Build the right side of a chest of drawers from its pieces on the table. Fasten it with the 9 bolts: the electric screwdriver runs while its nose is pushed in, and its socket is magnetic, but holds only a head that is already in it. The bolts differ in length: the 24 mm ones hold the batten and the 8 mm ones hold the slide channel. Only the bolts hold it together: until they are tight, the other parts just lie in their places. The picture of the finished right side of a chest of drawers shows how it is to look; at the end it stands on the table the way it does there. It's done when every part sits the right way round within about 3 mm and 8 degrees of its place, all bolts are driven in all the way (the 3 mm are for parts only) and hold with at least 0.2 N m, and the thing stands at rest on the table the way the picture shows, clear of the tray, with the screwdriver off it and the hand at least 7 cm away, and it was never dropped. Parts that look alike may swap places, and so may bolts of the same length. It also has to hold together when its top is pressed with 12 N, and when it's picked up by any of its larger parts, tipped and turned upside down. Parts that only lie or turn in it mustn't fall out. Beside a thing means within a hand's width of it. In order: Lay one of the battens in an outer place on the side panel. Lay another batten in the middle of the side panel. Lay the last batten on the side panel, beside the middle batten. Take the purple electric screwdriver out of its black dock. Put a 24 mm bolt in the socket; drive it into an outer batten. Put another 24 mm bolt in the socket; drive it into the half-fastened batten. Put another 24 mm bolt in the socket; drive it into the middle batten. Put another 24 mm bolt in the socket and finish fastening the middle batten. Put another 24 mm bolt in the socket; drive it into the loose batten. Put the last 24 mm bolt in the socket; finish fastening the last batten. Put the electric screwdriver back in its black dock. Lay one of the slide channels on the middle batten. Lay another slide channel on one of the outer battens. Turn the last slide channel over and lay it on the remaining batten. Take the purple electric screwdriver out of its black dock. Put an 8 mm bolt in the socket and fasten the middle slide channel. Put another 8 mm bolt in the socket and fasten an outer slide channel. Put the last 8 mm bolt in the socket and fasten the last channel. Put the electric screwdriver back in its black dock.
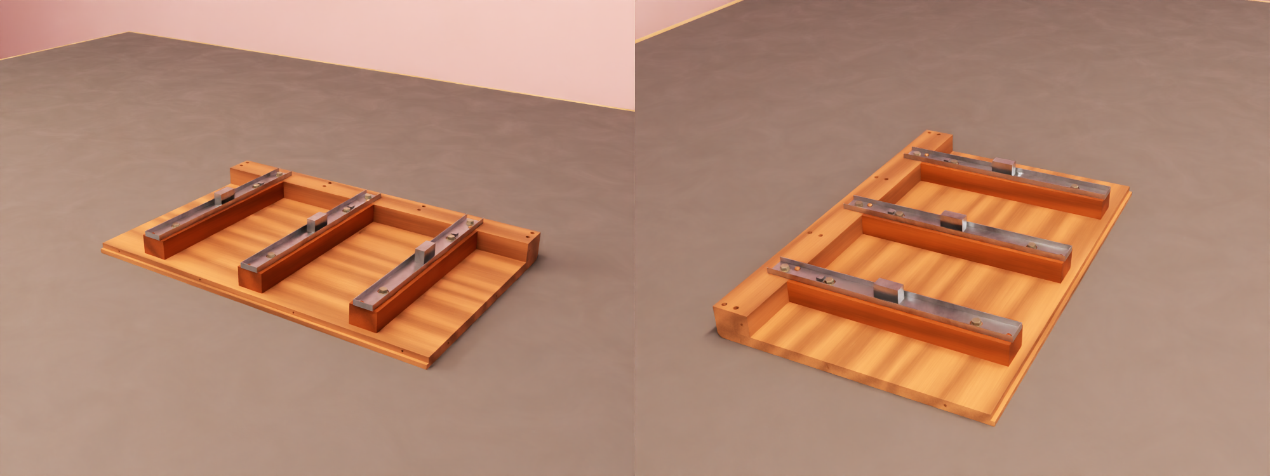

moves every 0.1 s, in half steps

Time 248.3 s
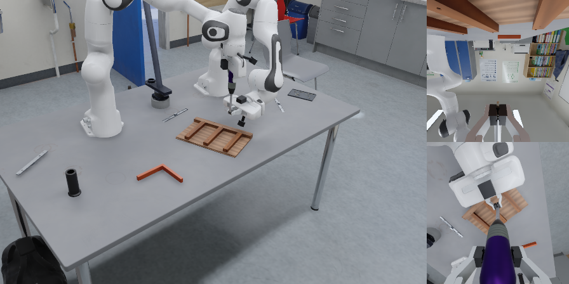C532 R535670647500600499535499406035e420587654 L535712647427508432568501427002e563603737

R500502500498480501500
R499502498500478500500
hold
R500500500
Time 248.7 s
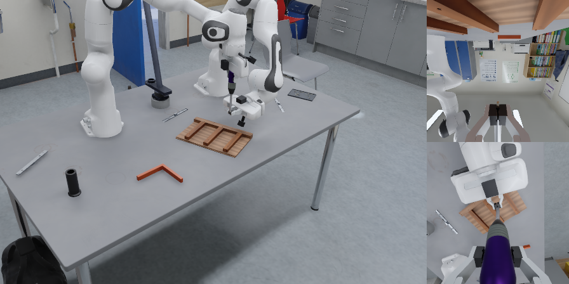C532 R535670647500600499546499411035e420587653 L535712647427508432568501427002e563603737

hold
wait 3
R500500500500496500500
R500498500500494500500
R500498500500490500500
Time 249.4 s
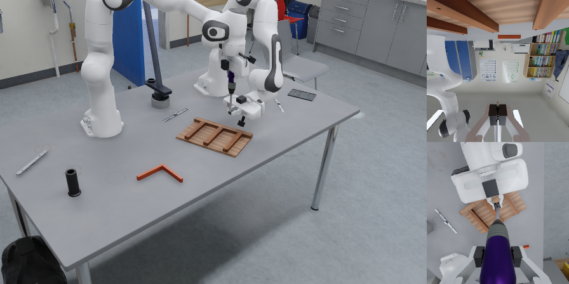C532 R535670647500600499548499412035e420587654 L535712647427508432568501427002e563603737

R500498500500488500500
R500500500500490500500
hold
R500502500500490500500
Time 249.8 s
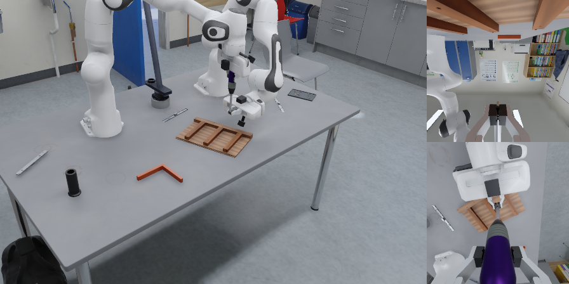C532 R535670647500600499553499415035e420587653 L535712647427508432568501427002e563603737

R500502500500480500500
R500502500500480500500
hold
hold
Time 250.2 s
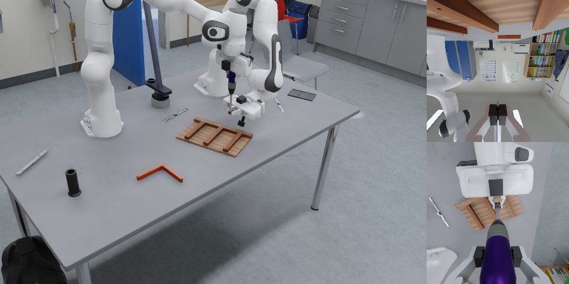C532 R535670647500600499563499422035e420587653 L535713647427508432568501427002e563603737

hold
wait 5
R500500500500510500500
R500500500500520500500
R500500500500518500500
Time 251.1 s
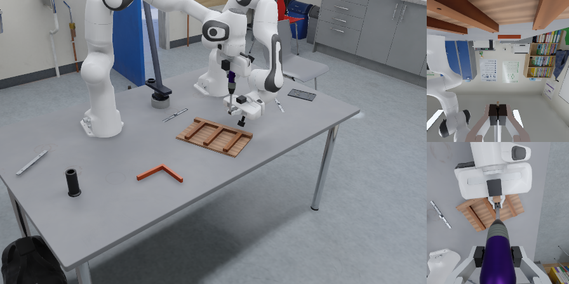C532 R535670647500600499558499419035e420587653 L535712647427508432568501427002e563603737

hold
hold
hold
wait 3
R500500500500504500500
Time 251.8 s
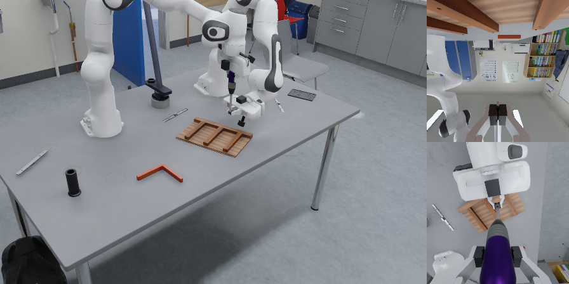C532 R535670647500600499554499416035e420587653 L535712647427508432568501427002e563603737

R500498500500508500500
R500498500500512500500
R500498500500512500500
R500500500500508500500
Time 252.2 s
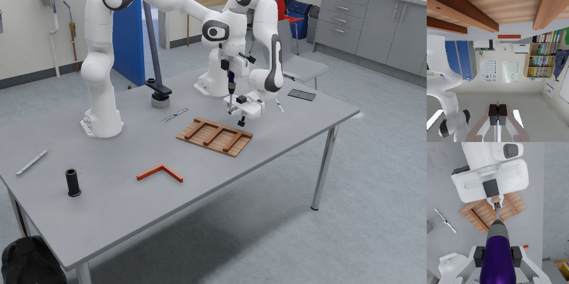C532 R535670647500600499547499412035e420587653 L535712647427508432568501427002e563603737

R500502500500504500500
R500502500500512500500
R500502500500522500500
R500500500500518500500
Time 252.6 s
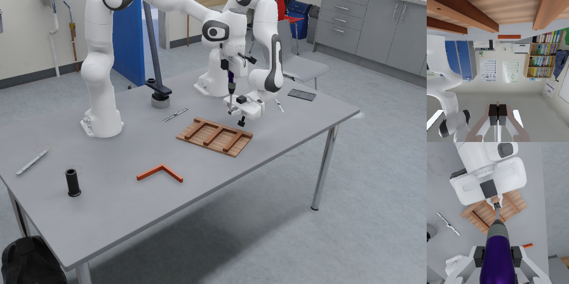C532 R535670647500600499541499409035e420587654 L535712647427508432568501427002e563603737

hold
hold
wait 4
R500500500500504500500
R500498500500508500500
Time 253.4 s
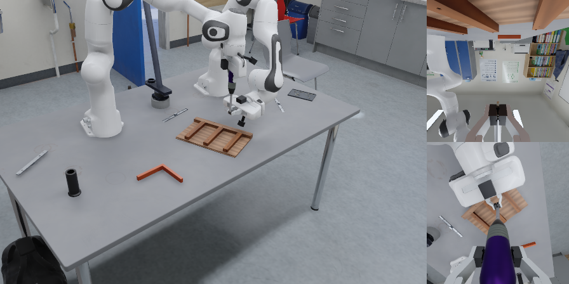C532 R535670647499600499536499407035e420587654 L535712647427508432568501427002e563603737

R500498500500512500500
R500498500500512500500
R500500500500508500500
R500502500500506500500
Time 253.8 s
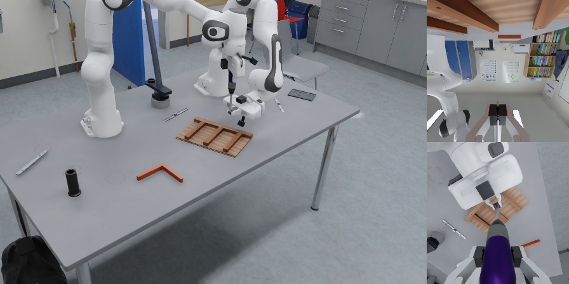C532 R535670647499600499528499404035e420587654 L535712647427508432568501427002e563603737

R500502500500512500500
R500502500500522500500
R500502500500518500500
hold
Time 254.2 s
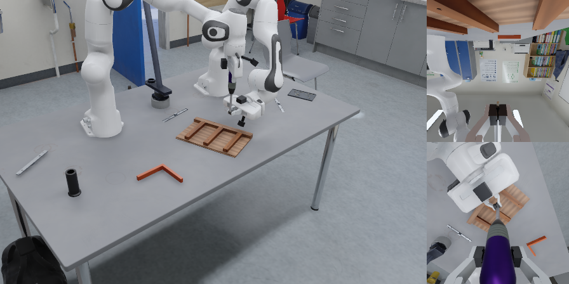C532 R535670647499600499517500401035e420587654 L535713647427509432568501427002e563603737

hold
hold
Re499500490
hold
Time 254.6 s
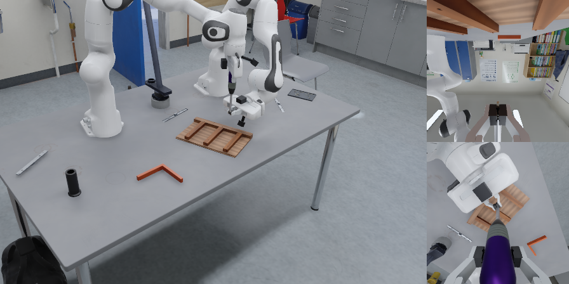C532 R535670647499600499516499401035e420587653 L535713647427509432568501427002e563603737

hold
R500498500500502500500
R500498500500506500500
R500498500500510500500
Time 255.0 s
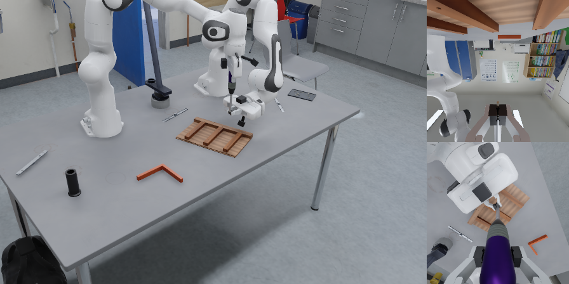C532 R535670647499600499514499401035e420587652 L535712647427508432568501427002e563603737

R500498500500514500500
R500500500
R500502500500504500500
R500502500500510500500
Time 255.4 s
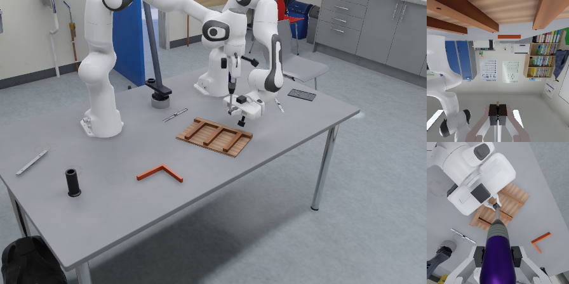C532 R535670647499600499508499400035e420587652 L535712647427508432568501427002e563603737

R500502500500522500500
R500500500500520500500
hold
hold
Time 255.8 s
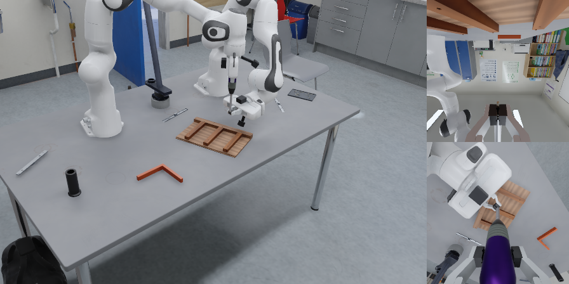C532 R535670648499600499497499400035e420587652 L535712647427508432568501427002e563603737

hold
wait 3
R500500500500504500500
R500498500500508500500
R500498500500510500500
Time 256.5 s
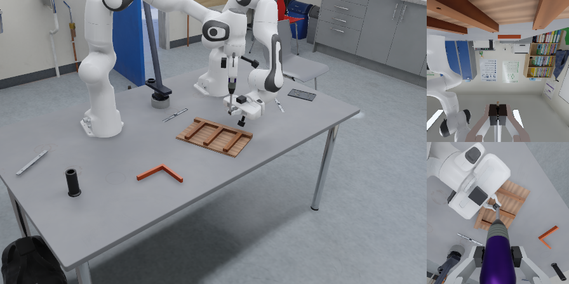C532 R535670648499600499493499400035e420587652 L535712647427508432568501427002e563603737

R500498500500512500500
R500500500500508500500
R500502500500504500500
R500502500500510500500
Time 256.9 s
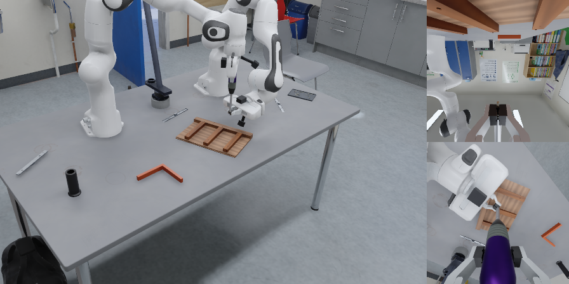C532 R535670648499600499487499401035e420587652 L535712647427508432568501427002e563603737

R500502500500522500500
R500500500500520500500
hold
hold
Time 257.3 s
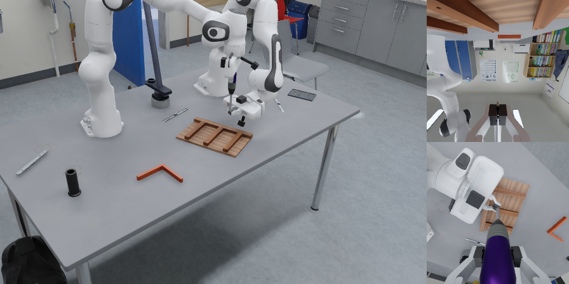C532 R535670648499600500477500403035e420587652 L535712647427508432568501427002e563603737

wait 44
L500502500500500500514
L500502500500500500508
hold
hold
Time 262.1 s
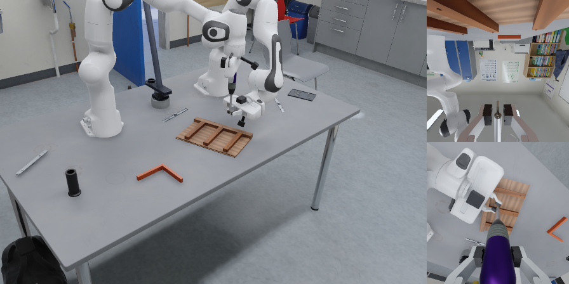C532 R535671648499600500477500403035e420587652 L535713647427508432568501427015e563603737

hold
hold
hold
L504500505
L511500509
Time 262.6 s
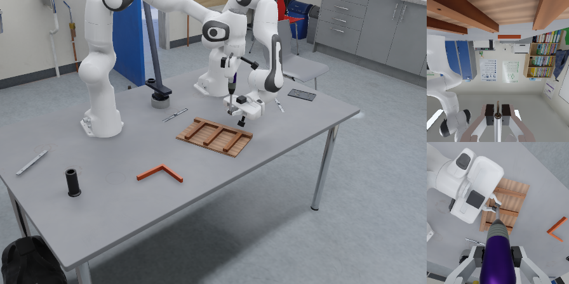C532 R535670648499600500477500403035e420587652 L536713647427508432568501427010e563603737

R500496500 L521500519
L530502529500500497500
R507502499 L545504543505500493500
R516514497e518508490 L557504554508502488500
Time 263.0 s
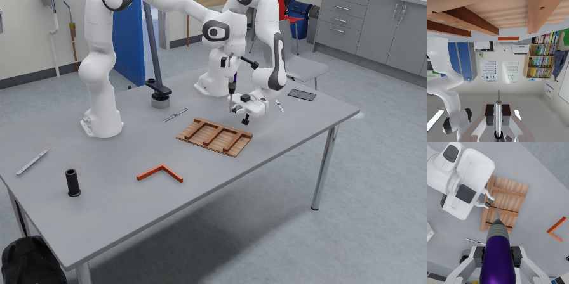C532 R536670648499600500477500403035e421587652 L542713653428511432569500427010e564601740

R524534495 L565506563513502484500
R532548491 L567510569514502480500
R536562490 L571512576519502476500
R536570490501500502500 L573514582523502472500
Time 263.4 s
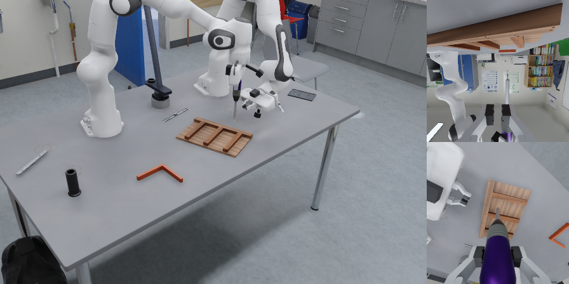C532 R542680646499600500477499403035e429591650 L556715668430528435568498426010e560595747

R528562492 L576514585524502469500
R519548494 L577514587525500471500
R512526495 L580512587523500472500
R504514499 L580510584523498472500
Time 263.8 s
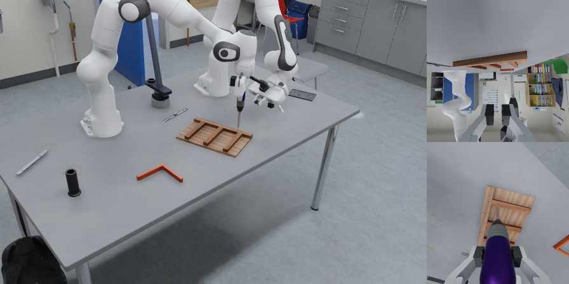C532 R546691645498600500477500403035e436596648 L572717686438552441567496426010e554590754

R502502499 L578512578523498475500
R500500500 L578512575523498475500
L581514575522496476500
L582512577522496476500
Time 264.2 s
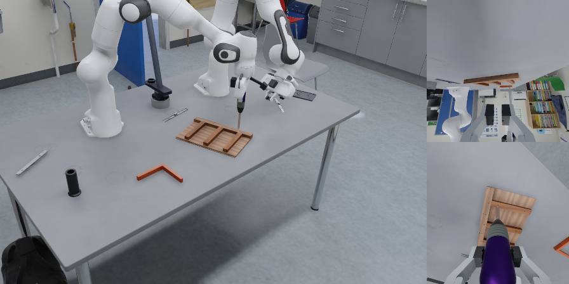C532 R546692645498600500477500403035e437596648 L588720702450570449568496427010e552588759

L579514582523494478500
L574516586523494478500
L567518590523494480500
L561518590523494480500
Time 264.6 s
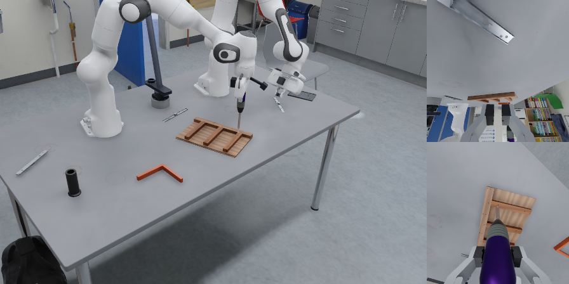C532 R546692645498600500477500403035e437596648 L602722717461582458570497429010e553588762

L557516594524492482500
L555516600523492483500
L555516603523492483500
L555516603523492483500
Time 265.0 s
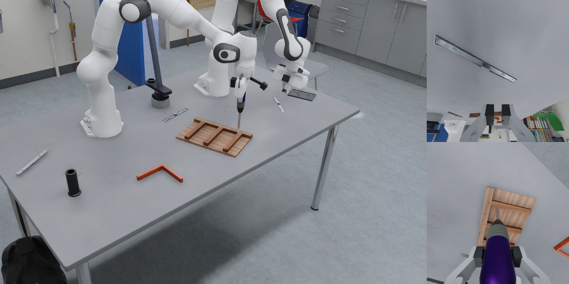C532 R546692645498600500477500403035e437596648 L615726740475593471574499433010e554588765

L556512602521492482500
L559512602520492483500
L558512598520494483500
L554510593518494484500
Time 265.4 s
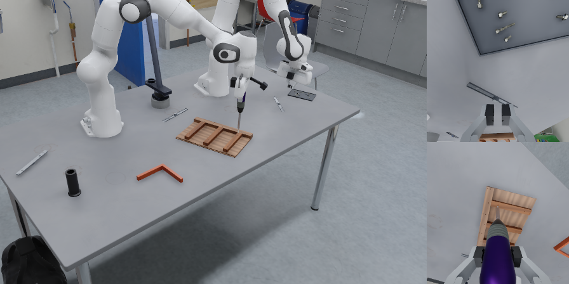C532 R546692645498600500477500403035e437596648 L627728761487598483577499437010e559590768

L551510593518494484500
L551516593518494484500
L546524581514496485500
L538528565511496488500
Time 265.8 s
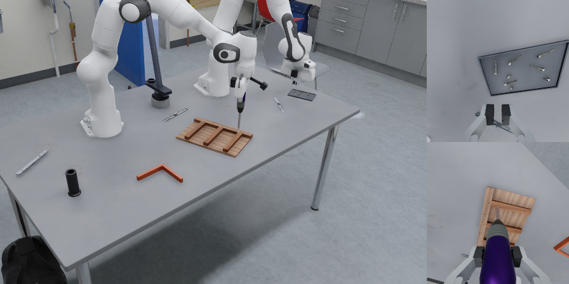C532 R546692645498600500477500403035e437596648 L637731779498600494579498439010e565593769

L525530544509498492500e535522507
L517528525506500495500
L509524511505500496500
L504518502
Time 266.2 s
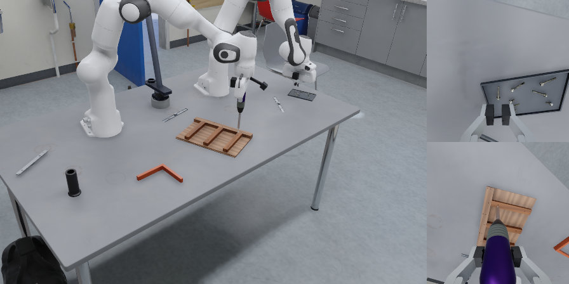C532 R546692645498600500477500403035e437596648 L641737786501600498580498440010e572597770

L502510499
hold
hold
hold
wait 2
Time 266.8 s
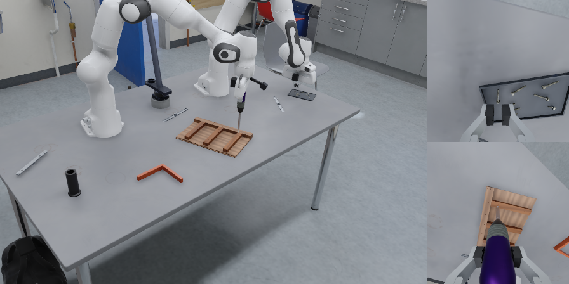C532 R546692645498600500477500403035e437596648 L641738786502600499580498440010e573598770

hold
hold
hold
hold
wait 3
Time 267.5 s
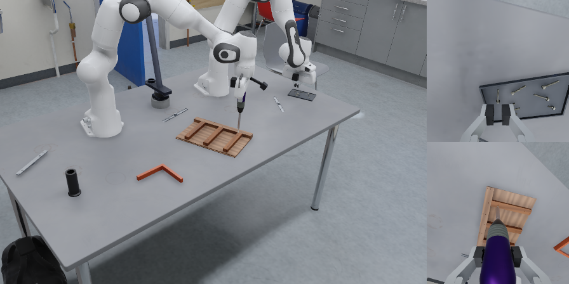C532 R546692645498600500477500403035e437596648 L641738786502600499580498440010e573598770

hold
hold
hold
hold
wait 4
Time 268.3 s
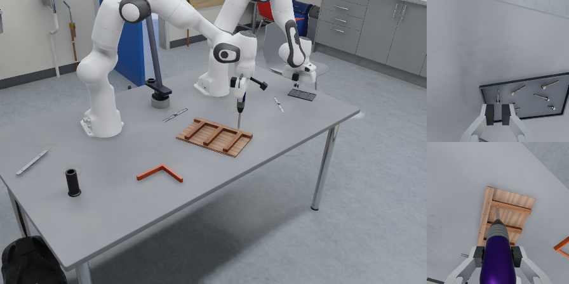C532 R546692645498600500477500403035e437596648 L641738786502600499580498440010e573598770

hold
hold
hold
hold
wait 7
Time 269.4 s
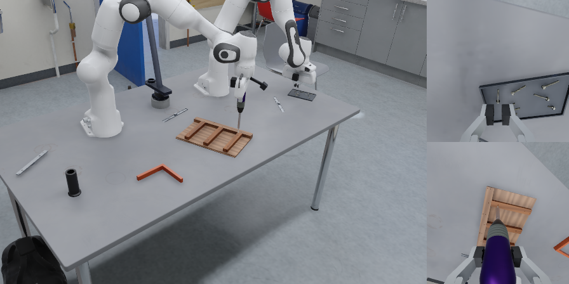C532 R546692645498600500477500403035e437596648 L641738786502600499580498440010e573598770

hold
hold
hold
hold
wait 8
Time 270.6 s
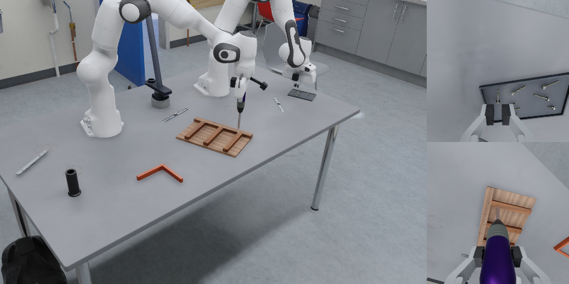C532 R546692645498600500477500403035e437596648 L641738786502600499580498440010e573598770

hold
hold
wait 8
R500500500
R500502500
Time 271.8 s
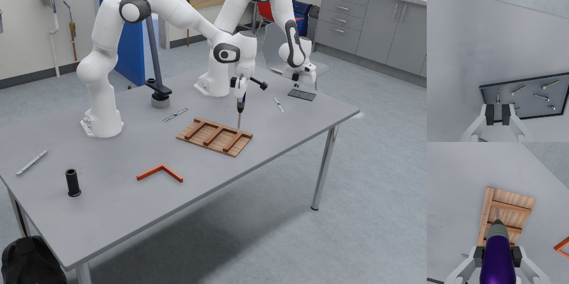C532 R546692645498600500477500403035e437596648 L641738786502600499580498440010e573598770

R500504500
R499506498
R499508498
R500510500
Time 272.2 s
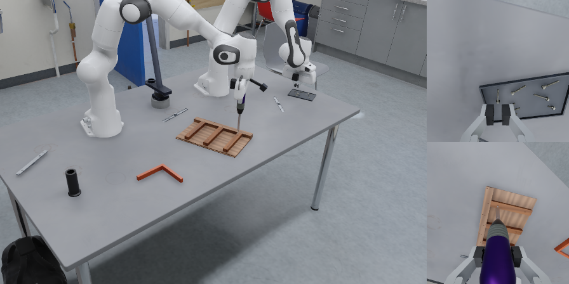C532 R546694644498600500477500403035e437597648 L641738786502600499580498440010e573598770

R500508500
R500508500
R500506500
R500506500
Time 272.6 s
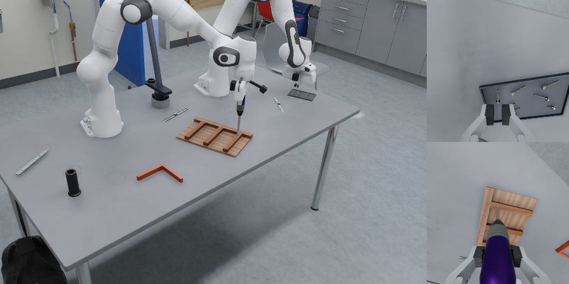C532 R546695644498600500477500403035e438597648 L641738786502600499580498440010e573598770

R500502500
R500502500
hold
hold
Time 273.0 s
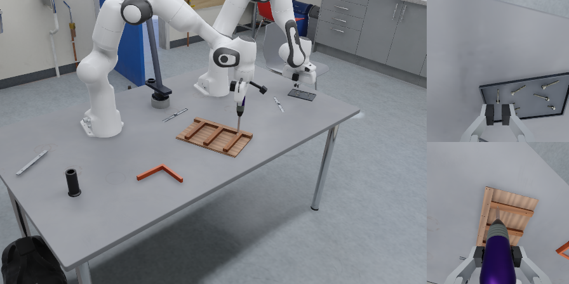C532 R546696644498600500477500403035e438598648 L641738786502600499580498440010e573598770

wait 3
R500502500
R500512500
R498520501
R500522500
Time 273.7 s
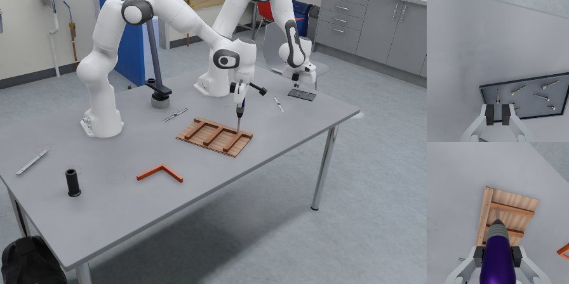C532 R546699644498600500477500403035e439598648 L641738786502600499580498440010e573598770

R500518500
R500516500
R500516500
hold
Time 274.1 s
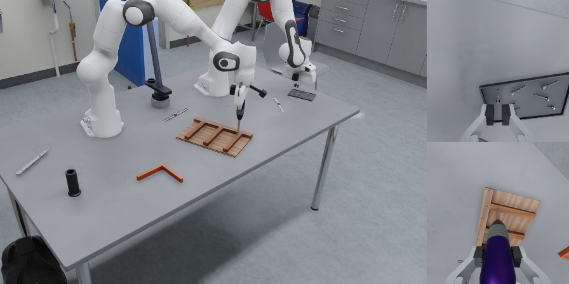C532 R547701644498600500477500403035e440599648 L641738786502600499580498440010e573598770

hold
R497512500
hold
R497514500
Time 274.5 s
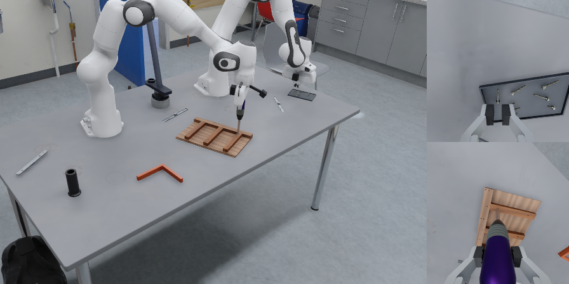C532 R547701644498600500477500403035e440599648 L641738786502600499580498440010e573598770

hold
hold
hold
R497514500
